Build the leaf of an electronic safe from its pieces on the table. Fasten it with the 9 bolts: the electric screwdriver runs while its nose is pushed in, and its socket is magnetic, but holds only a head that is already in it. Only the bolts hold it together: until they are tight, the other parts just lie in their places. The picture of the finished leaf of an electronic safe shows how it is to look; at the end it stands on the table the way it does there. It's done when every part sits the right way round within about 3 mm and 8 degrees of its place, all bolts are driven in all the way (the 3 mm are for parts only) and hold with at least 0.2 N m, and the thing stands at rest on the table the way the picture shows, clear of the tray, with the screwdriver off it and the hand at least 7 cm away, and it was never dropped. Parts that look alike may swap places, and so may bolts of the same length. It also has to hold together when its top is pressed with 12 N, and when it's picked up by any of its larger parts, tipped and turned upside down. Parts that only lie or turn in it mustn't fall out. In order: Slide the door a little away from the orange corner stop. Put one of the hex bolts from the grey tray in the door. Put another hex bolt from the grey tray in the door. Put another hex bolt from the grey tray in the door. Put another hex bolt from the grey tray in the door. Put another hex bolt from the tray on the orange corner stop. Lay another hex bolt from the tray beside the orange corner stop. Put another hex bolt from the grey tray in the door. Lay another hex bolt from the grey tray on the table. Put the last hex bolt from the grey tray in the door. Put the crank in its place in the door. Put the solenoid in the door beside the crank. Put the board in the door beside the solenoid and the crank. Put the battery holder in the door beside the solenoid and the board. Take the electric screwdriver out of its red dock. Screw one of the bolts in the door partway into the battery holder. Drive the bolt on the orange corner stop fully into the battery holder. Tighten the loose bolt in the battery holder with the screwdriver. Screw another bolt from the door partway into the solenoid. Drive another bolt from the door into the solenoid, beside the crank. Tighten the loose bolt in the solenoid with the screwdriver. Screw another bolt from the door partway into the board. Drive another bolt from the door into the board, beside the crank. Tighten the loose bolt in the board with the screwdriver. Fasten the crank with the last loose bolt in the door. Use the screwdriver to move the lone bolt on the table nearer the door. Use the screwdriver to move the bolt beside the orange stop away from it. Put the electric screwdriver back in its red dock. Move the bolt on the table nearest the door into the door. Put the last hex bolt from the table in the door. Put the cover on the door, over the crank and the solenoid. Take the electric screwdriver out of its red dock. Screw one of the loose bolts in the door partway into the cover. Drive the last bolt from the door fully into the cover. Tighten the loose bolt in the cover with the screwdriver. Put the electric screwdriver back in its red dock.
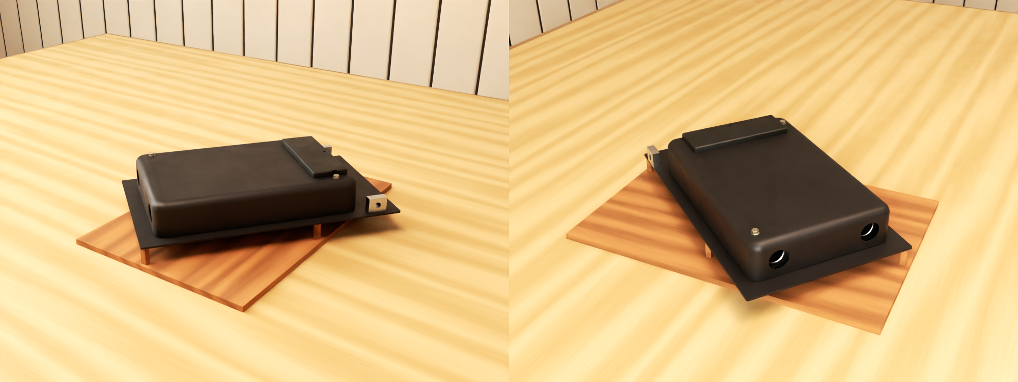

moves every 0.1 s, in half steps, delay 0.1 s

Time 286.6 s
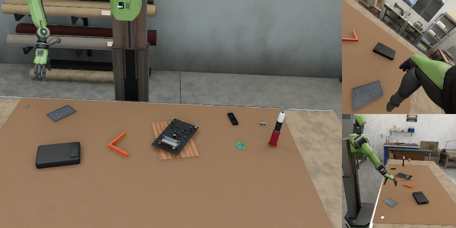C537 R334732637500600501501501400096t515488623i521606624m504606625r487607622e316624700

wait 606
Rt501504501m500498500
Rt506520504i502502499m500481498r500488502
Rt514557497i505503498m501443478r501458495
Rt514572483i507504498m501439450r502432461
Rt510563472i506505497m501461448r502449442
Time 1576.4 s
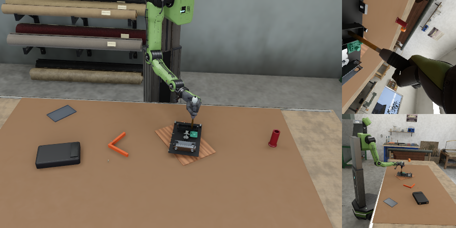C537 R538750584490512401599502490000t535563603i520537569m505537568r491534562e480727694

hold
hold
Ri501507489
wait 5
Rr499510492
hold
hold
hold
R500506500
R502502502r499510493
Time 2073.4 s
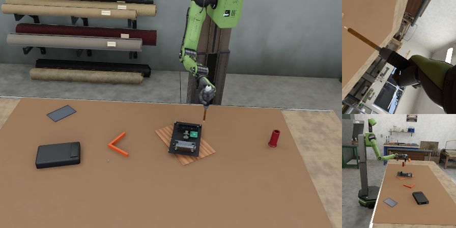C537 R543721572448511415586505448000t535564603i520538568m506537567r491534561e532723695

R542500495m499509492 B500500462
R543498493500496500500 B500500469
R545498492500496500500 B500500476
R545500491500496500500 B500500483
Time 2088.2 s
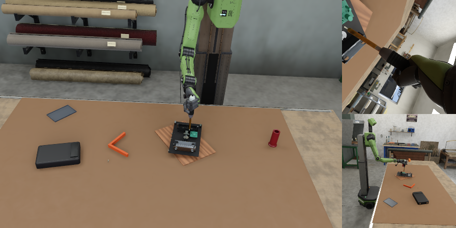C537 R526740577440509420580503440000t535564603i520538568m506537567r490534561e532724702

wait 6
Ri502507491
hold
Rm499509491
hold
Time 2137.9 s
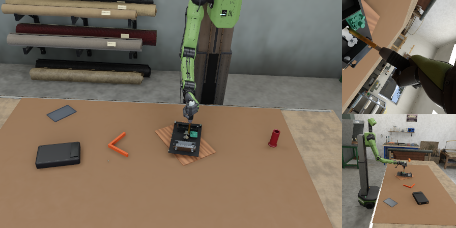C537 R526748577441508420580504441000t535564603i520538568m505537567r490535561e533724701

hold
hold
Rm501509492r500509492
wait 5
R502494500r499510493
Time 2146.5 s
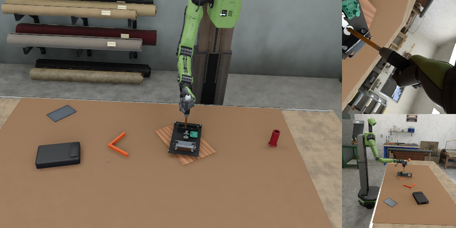C537 R520740578439509421579504439000t535564603i520538568m505537567r490535561e528724703

hold
Rm500509492
hold
hold
Rm499509491
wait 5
Ri500507490
hold
hold
hold
Ri501507490
hold
hold
Rm501509492
hold
hold
hold
hold
Rr500509492
Rm500509491
hold
hold
Rm499509492
hold
hold
Rr499510493
hold
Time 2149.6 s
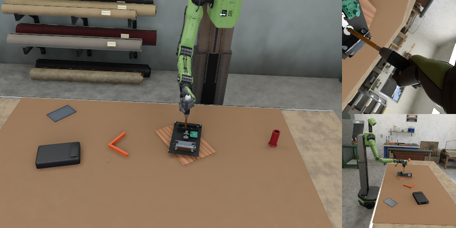C537 R520740578439509421579504439000t535564603i520538568m505537567r491534561e528724703

hold
hold
Ri501507490
hold
hold
hold
hold
Rm500509491
hold
hold
hold
Rr498509492
hold
hold
hold
hold
hold
Rr500510493
Rm501509492
hold
hold
hold
Rm500509492
hold
hold
hold
Rm499509491
hold
hold
hold
hold
hold
hold
Rm500509492
hold
hold
hold
hold
Rr498509493
hold
hold
hold
hold
Rr500510493
hold
hold
hold
hold
hold
hold
Rr499509492
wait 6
Rm501509491
hold
hold
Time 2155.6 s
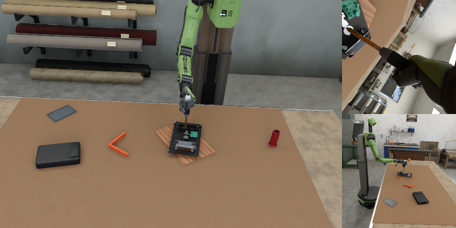C537 R520740578439509421579504439000t535564603i520538568m506537567r490534561e528724703

hold
Rr499510493
Rm500509491
hold
hold
Rm499509492
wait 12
Rm500509491
hold
hold
hold
hold
hold
hold
Rm501509492
hold
hold
Ri500507490
hold
hold
Rm499509491r500510493
hold
hold
hold
hold
Ri501507490
hold
Rr499509492
hold
hold
hold
hold
Rm500509492
hold
Rr499510493
hold
hold
hold
hold
hold
hold
hold
hold
hold
Rm501509492
Ri501507490
hold
hold
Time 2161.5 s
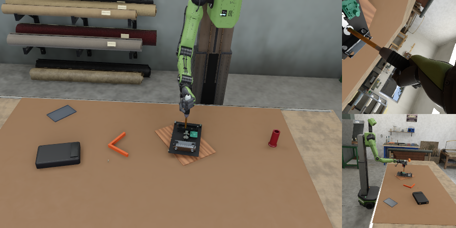C537 R520740578439509421579504439000t535564603i520538568m506537567r491535561e528724703

hold
Rm500509492
hold
R502506500500500500500m499509491
R502516500
R502522500500500500500
R502520500
R502518500
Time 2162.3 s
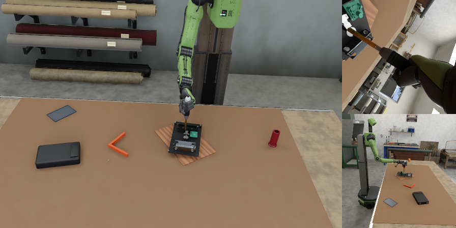C537 R520743577439508421579504439000t535564603i520538568m505537567r491535561e529724702

R502514500r498509493
R502510500
R500506502
R500504502
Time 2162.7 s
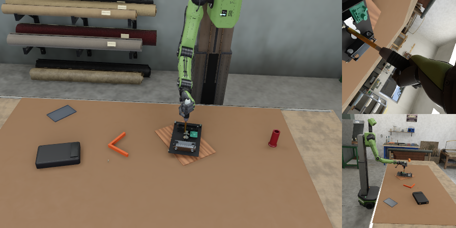C537 R520746577439508421580504439000t535564603i520538568m505537567r490534561e529723701

hold
Rr500510492
hold
R502498501
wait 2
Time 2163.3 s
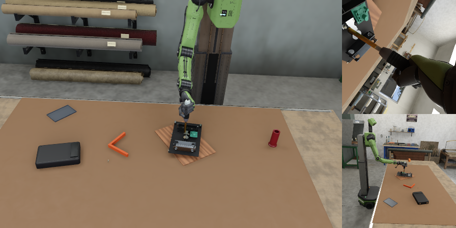C537 R520746577439508421580504439000t535564603i520538568m505537567r491534561e529723701

Ri501507491
hold
hold
Rm501509492r499510493
hold
hold
hold
hold
Rm500509492
Ri501507490
hold
Rm499509491
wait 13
Rm500509492
hold
hold
hold
Ri500507490
Rr499509492
hold
hold
Ri501507490m501509491
hold
hold
hold
hold
hold
Rm500509492
hold
Rm499509492
hold
hold
hold
hold
hold
Rr500510493
hold
hold
hold
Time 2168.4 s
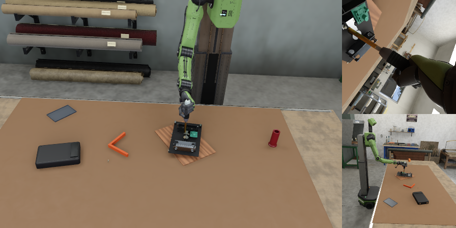C537 R520747577439508421580504439000t535564603i520538568m505537567r490534561e529723701

hold
hold
Rm500509491
Rr499510493
hold
hold
hold
hold
hold
hold
hold
hold
Ri501507490
Rr498509492
hold
hold
hold
hold
Rr500510493
hold
Rm501509492
hold
hold
hold
Rm500509492
hold
hold
hold
Rm499509492
hold
hold
hold
hold
Rm500509491
hold
hold
hold
hold
Rr498509493
hold
hold
hold
hold
Rr500510493
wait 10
Rr499509492
hold
hold
hold
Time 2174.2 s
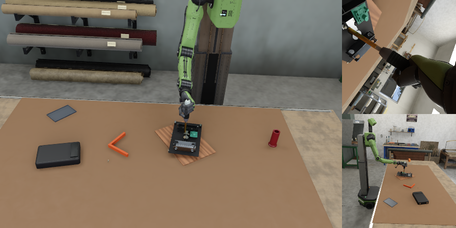C537 R520747577439508421580504439000t535564603i520538568m506537567r490534561e529723701

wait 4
Rr499510493
Rm501509492
hold
hold
hold
R500502502
R498504500m500509492
R498504500
hold
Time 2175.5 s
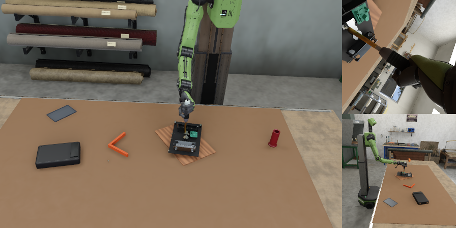C537 R520747577439508421579504439000t535564603i520538568m506537567r490534561e529723701

Rm499509492
hold
hold
hold
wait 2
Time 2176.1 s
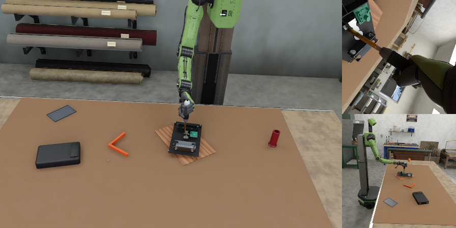C537 R520747577439508421579504439000t535564603i520538568m505537567r490535561e529723701

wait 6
Rm500509491
Rr500510493
hold
hold
hold
hold
R502502501
hold
R503502503m501509492
Rr499509492
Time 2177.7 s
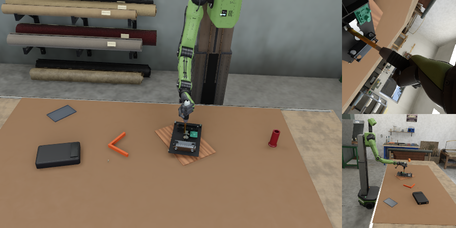C537 R520748577439508421579504439000t535564603i520538568m506537567r491535561e529723701

R500502502
hold
R499502502
Rm500509492
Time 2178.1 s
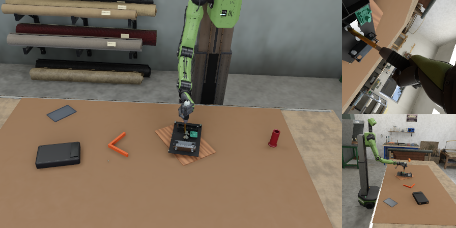C537 R520748577439508421579504439000t535564603i520538568m506537567r491534561e529723701

R500502500
Rm499509491
R500502498
Ri500507490r499510493
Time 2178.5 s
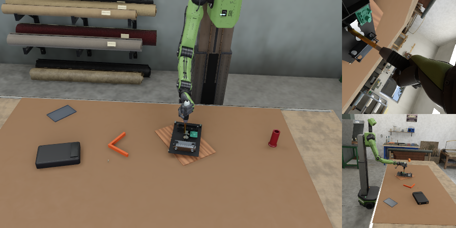C537 R520749577439509421579504439000t535564603i520538568m505537567r491534560e529723701

R498504500
R498506499
R498508499
Rm500509492
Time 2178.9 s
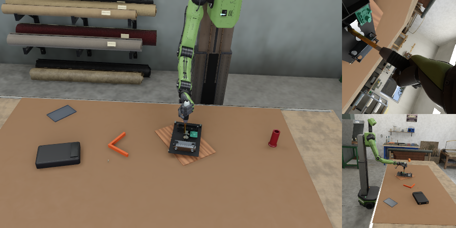C537 R520749577439509421579503439000t535564603i520538568m505537567r491534561e529723700

Ri501507490
R498506500
R498508500
hold
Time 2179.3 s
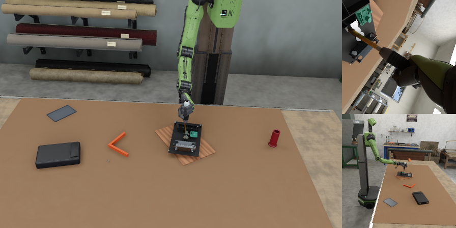C537 R520749577439509421579503439000t535564603i520538568m505537567r491535561e529723700

hold
hold
hold
hold
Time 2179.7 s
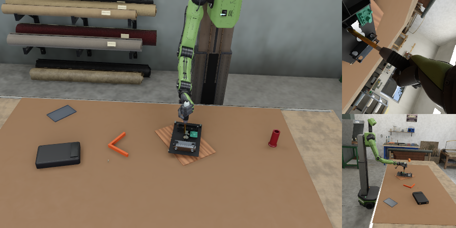C537 R519749577439509421579503439000t535564603i520538568m505537567r491534561e529723700

hold
hold
hold
hold
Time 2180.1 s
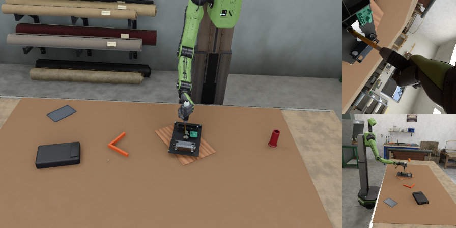C537 R519749577439509421579503439000t535564603i520538568m505537567r491534561e529723700

hold
hold
Ri501507490
hold
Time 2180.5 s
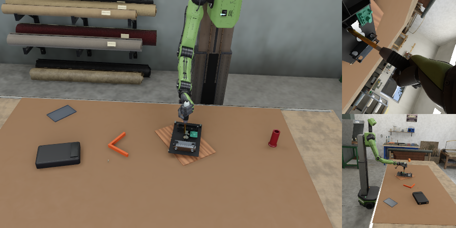C537 R519749577439509421579503439000t535564603i520538568m505537567r491534561e529723700

Rm501509492
hold
hold
hold
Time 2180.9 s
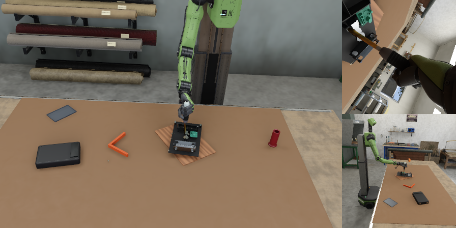C537 R519749577439509421579503439000t535564603i520538568m506537567r491534561e529723700

hold
hold
R498506499
R498508499m500509491
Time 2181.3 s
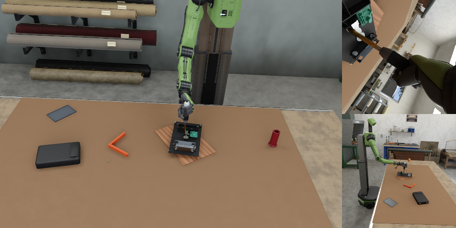C537 R519749577439509421579503439000t535564603i520538568m506537567r491534561e529723700

hold
hold
Rm499509492
hold
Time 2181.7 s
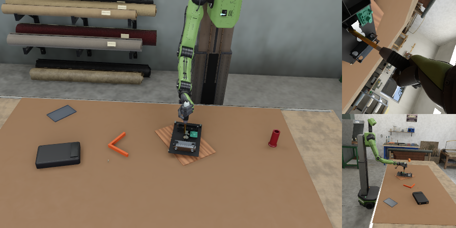C537 R519750577439509421579503439000t535564603i520538568m506537567r491534561e529723700

R500508500
Rr499509493
hold
hold
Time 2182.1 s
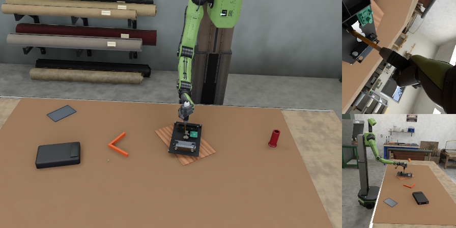C537 R520750577439509421579504439000t535564603i520538568m505537567r490534561e529723700

hold
Ri502507491
R496508499m501509491
hold
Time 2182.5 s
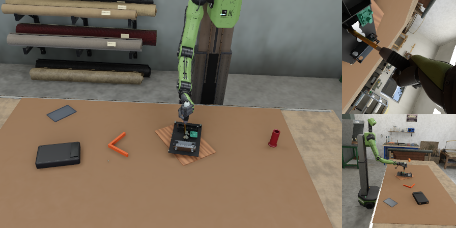C537 R520750577439509421579504439000t535564603i520538568m505537567r490534561e529723700

hold
hold
R496508499i501507490
hold
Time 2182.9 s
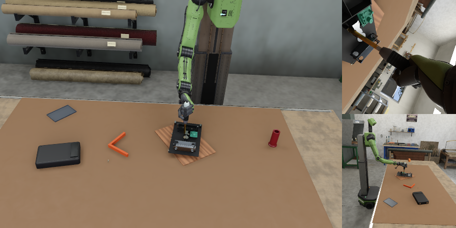C537 R519750577439509421579504439000t535564603i521538568m506537567r490534561e529723700

hold
R498508499i500507490m500509491r499509492
hold
hold
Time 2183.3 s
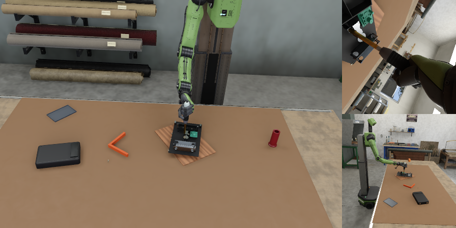C537 R520750577439509421579504439000t535564603i520538568m506537567r490534561e529723700

hold
R496508499
hold
Rm499509491
hold
hold
hold
Ri501507490
Rm500509492
Rr500510492
hold
hold
Rm501509491
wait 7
Rm500509492
hold
hold
hold
hold
R498502500
R499498502m499509492
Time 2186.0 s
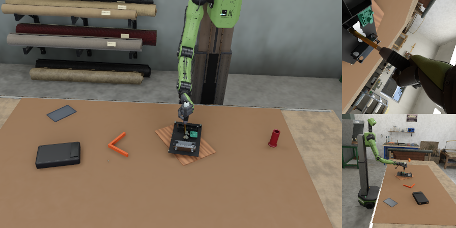C537 R519750577439509421579503439000t535564603i520538568m506537567r491534561e529723700

R501496504
R501494504i501507490
R500492502
R500490500r499510493
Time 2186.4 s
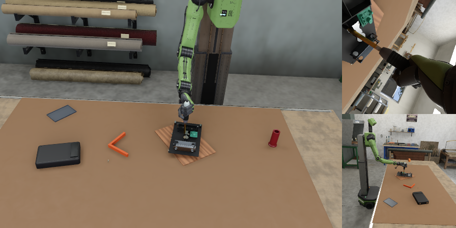C537 R520749578439509421579504439000t535564603i520538568m505537567r491534560e529723701

R502488501
R503488503
R503496503
Rm500509491
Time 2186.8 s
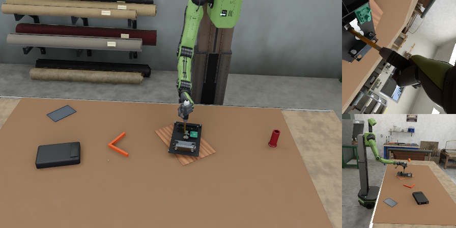C537 R519748577439508421579504439000t535564603i520538568m505537567r491534561e529723701

hold
hold
hold
hold
R502498501
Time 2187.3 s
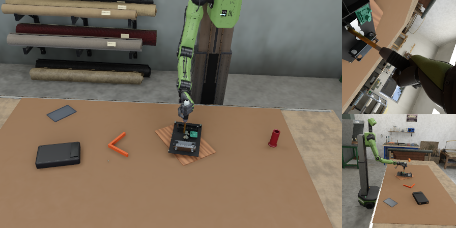C537 R519748577439508421579504439000t535564603i520538568m505537567r491534561e529723701

hold
Rm501509492
hold
hold
Rr498510493
hold
Rm500509491
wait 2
Rm499509491r499509492
R502492500
R504486499500500500500
R504484499r500510493
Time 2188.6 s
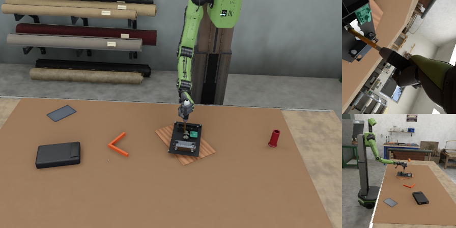C537 R520748577439508421579504439000t535564603i520538568m505537567r490534561e529723701

R504488501
R504492501
Rm500509492
hold
